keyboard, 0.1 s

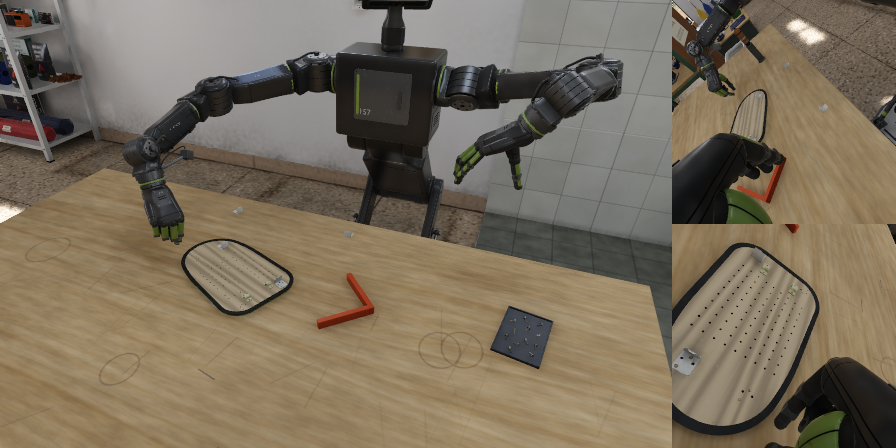R -406 653 967, -14 98 16, 61 21 -77, 5, tips 14 33 125, 15 61 126, 6 44 75, -10 40 66, -21 39 59. L 321 446 875, 0 100 0, 93 0 -37, 96, tips 15 12 123, 21 -106 124, 4 -106 125, -13 -107 122, -28 -104 102. Base. Camera 728, 0 54 84, 100 0 0

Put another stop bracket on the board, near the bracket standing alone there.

R> d2 f1 w5 q5 j1
